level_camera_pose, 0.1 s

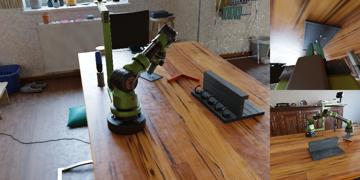R 68 656 1603, -42 89 21, -44 0 -90, 13. Camera 1447, -2 44 90, 100 4 0
R517664651458589521456500410013

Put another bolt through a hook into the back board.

R514665653458589521456500410013
